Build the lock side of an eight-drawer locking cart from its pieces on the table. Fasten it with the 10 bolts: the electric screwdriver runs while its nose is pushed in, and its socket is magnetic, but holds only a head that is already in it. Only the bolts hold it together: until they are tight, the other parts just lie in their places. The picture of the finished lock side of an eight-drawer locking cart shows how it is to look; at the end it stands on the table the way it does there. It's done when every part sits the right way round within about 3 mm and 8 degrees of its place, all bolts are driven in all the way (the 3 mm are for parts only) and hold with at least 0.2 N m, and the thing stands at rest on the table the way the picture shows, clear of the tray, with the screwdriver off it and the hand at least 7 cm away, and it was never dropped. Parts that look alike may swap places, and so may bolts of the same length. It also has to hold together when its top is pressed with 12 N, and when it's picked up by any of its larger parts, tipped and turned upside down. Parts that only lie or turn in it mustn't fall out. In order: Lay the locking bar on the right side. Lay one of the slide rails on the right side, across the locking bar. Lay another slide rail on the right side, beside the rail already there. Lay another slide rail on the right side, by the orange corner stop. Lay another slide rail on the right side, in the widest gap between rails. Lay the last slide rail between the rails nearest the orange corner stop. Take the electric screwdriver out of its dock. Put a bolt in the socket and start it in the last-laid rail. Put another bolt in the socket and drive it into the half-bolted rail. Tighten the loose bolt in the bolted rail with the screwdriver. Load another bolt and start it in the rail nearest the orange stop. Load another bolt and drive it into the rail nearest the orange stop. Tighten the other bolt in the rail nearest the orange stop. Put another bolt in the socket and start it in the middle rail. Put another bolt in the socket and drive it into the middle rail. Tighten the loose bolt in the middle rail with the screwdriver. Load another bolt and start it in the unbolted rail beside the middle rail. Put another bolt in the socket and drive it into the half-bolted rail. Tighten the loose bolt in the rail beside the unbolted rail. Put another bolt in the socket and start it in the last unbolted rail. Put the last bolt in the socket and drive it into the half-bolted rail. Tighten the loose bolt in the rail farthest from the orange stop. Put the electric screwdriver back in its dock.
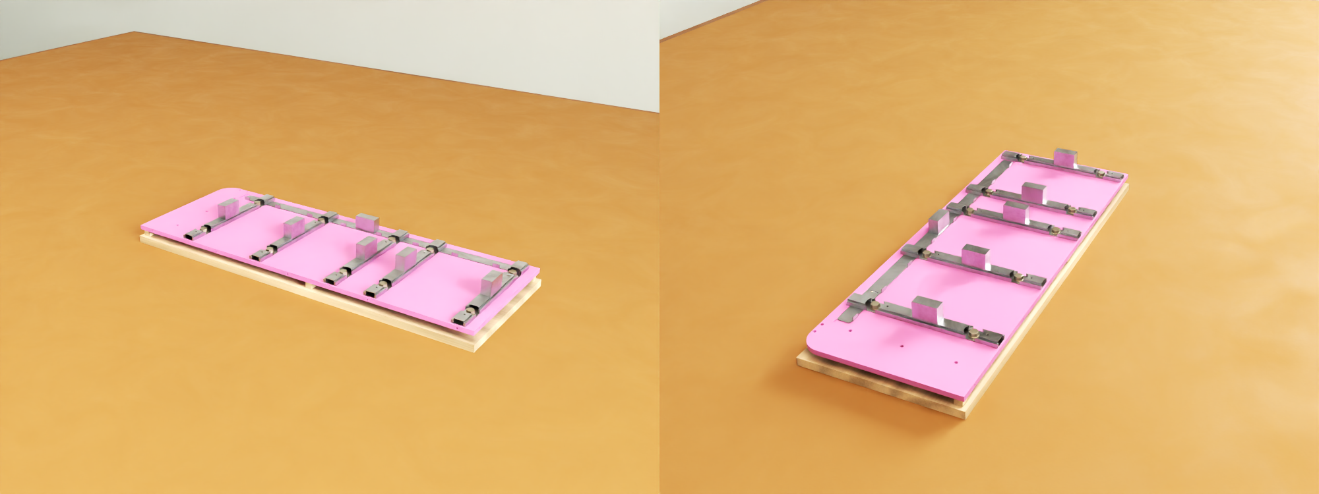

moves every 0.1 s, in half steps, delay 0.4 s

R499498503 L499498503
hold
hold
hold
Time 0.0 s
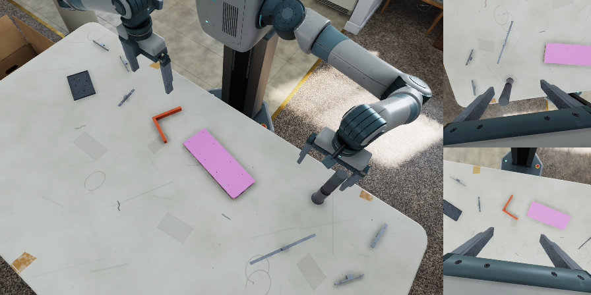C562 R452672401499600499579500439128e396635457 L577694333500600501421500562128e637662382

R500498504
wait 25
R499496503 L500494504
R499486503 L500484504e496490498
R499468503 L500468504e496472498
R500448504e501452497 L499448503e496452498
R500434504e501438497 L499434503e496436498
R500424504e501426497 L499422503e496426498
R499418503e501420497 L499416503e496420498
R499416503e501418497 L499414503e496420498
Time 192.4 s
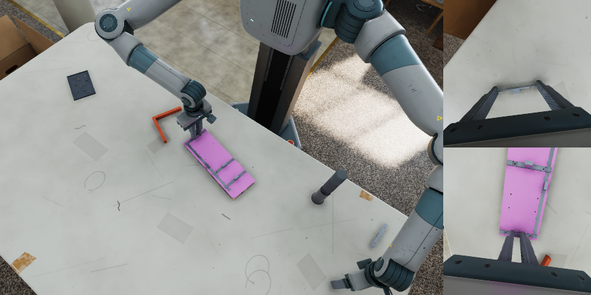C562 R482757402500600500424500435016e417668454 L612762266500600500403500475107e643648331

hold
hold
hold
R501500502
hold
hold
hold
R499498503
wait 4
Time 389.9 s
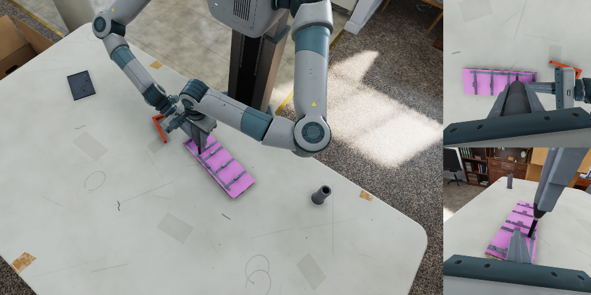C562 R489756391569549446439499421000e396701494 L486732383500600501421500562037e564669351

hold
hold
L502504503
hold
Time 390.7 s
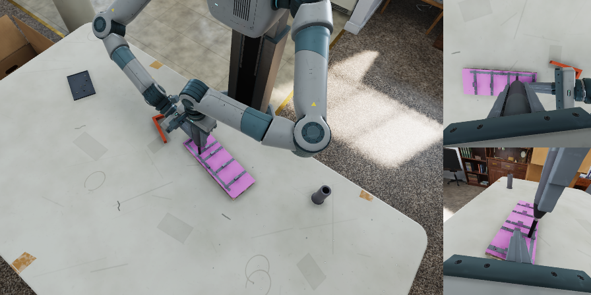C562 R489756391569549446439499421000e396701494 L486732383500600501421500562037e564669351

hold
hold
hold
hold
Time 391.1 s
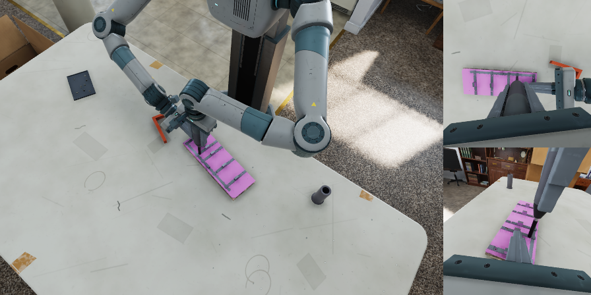C562 R489756391569549446439499421000e396701494 L486732383500600501421500561037e564669351

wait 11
L501504502
hold
L501506502
hold
hold
hold
hold
hold
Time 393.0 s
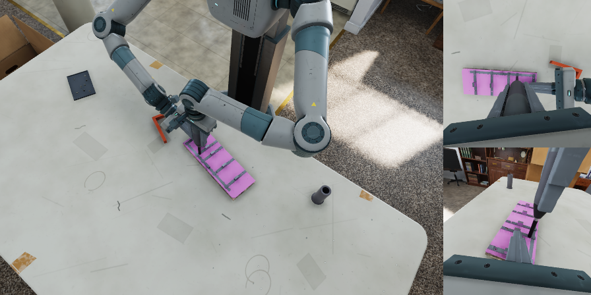C562 R489756391569549446439499421000e396701494 L486732383500600501421500562037e564669351

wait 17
L502506503
hold
hold
hold
hold
hold
hold
Le500514504
hold
hold
hold
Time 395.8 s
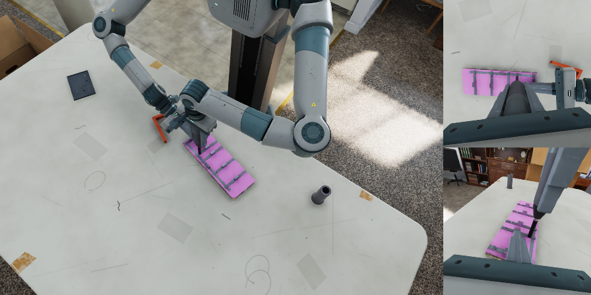C562 R489756391569549446439499421000e396701494 L486733383500600501421500562037e564669351

hold
hold
hold
L501504502
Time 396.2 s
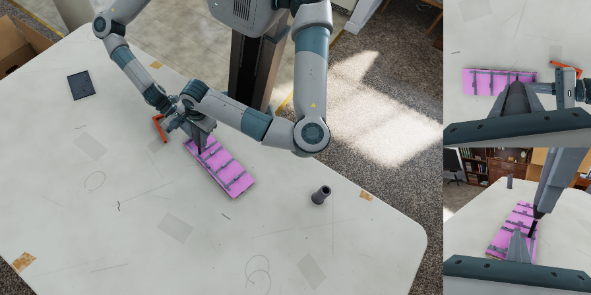C562 R489756391569549446439499421000e396701494 L486733383500600501421500562037e564670351

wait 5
R499508503
R500510504 L502502503
L502500503
L501496502
L501492502
L501490502
L501490502
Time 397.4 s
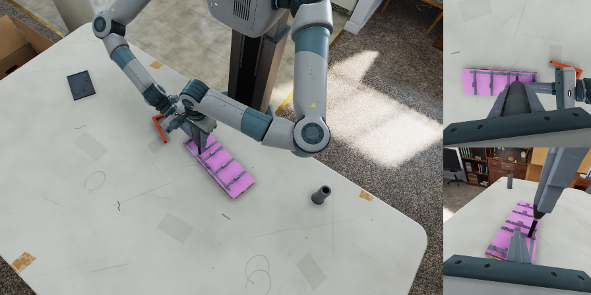C562 R489756391569548446439499421000e396701495 L486732383500600500421500562037e564670351

L501488502
hold
hold
hold
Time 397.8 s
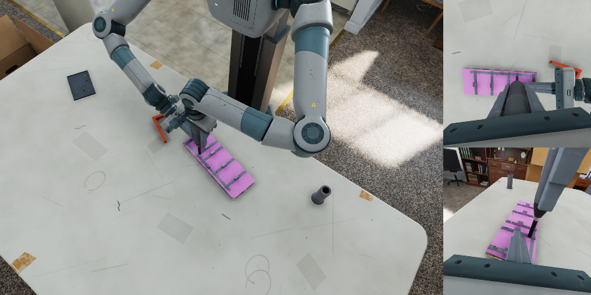C562 R489756391569548446439499421000e396701495 L486732383500600501421500562037e564670351

hold
hold
hold
hold
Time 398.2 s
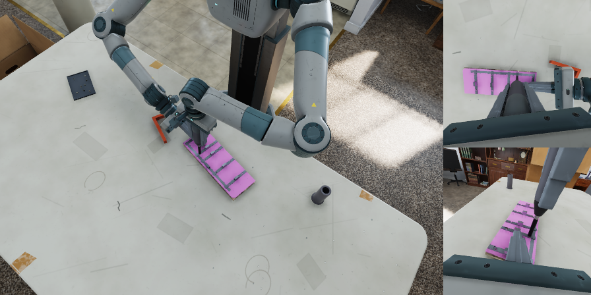C562 R489756391569548446439499421000e396701495 L486731383500600501421500562037e564669351

hold
L501490502
L501480502
L507472508
L515470514
L531474526
L544482537
L554490545
L557494550
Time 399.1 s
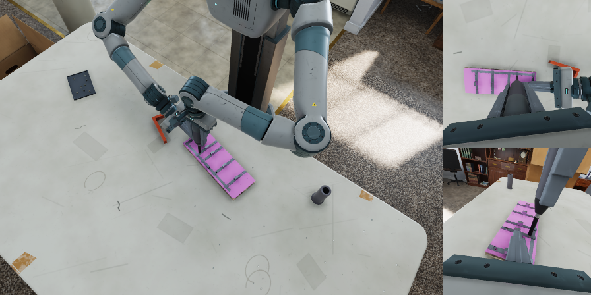C562 R489756391569548446439499421000e396701495 L486729383500600501421500562037e564668350

L549498545
L540502537
L526504522
L514506513
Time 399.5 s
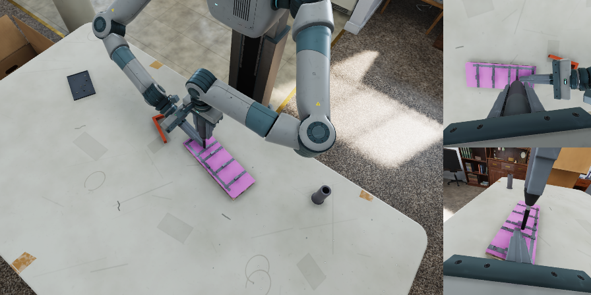C562 R489756391569548446439499421000e396701495 L494726390500600501421499562037e568668350

L505504504
L502502503
L501500502
L501500502
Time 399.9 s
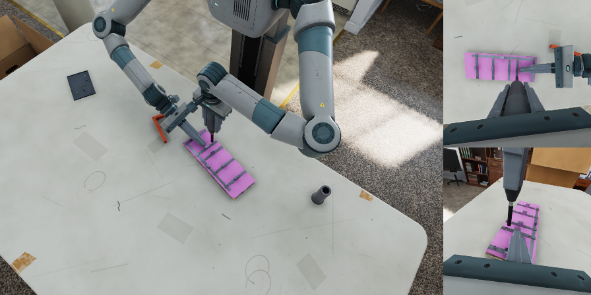C562 R489756391569548446439499421000e396701495 L499727394500600501421500562037e571669350

L501500502
hold
hold
hold
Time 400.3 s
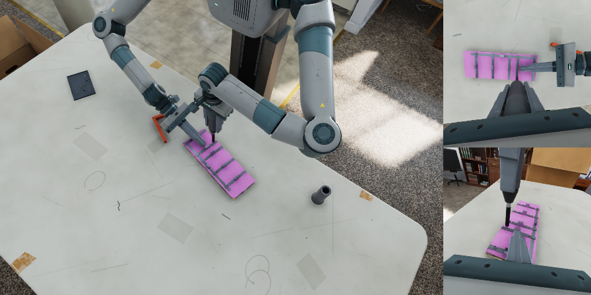C562 R489756391569548446439499421000e396701495 L499728394500600501421500562037e571670351

hold
hold
hold
hold
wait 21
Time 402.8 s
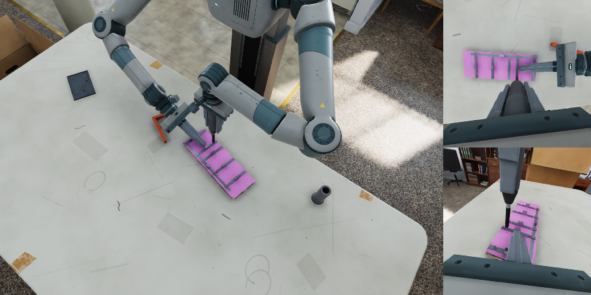C562 R489756391569548446439499421000e396701495 L499728394500600501421500562037e571670351

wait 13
L500498500
L500502500
L500506500
L500508500
L500508500
L500508500
L500508500
L501508502
hold
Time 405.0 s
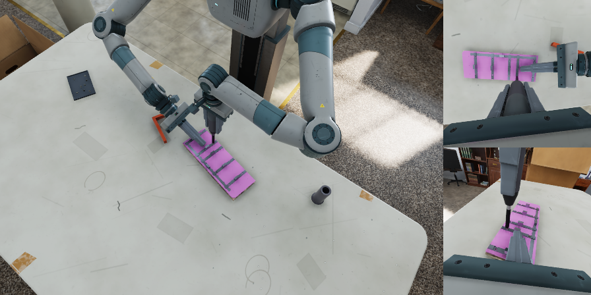C562 R489756391569548446439499421000e396701495 L499730394500600501421500562037e571671351

hold
hold
hold
hold
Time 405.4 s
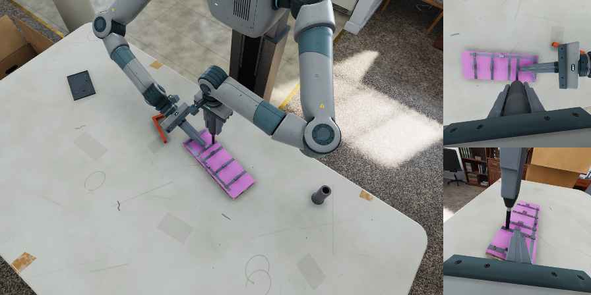C562 R489756391569548446439499421000e396701495 L499731394500600501421500562037e572671351

L500502500
L500504500
hold
hold
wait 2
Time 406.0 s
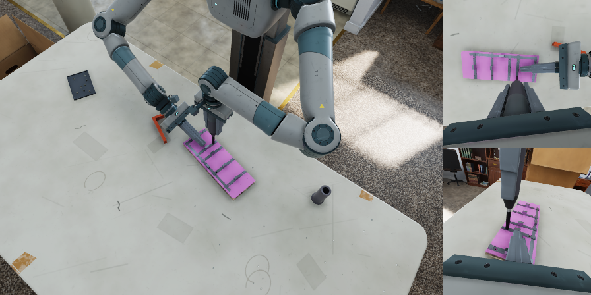C562 R489756391569548446439499421000e396701495 L499731394500600501421500562037e572672351

L501504502
hold
hold
hold
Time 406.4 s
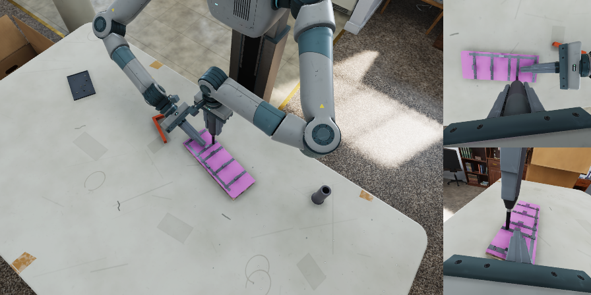C562 R489756391569548446439499421000e396701495 L499732394501600501421500562037e572672351

L500504500
hold
hold
hold
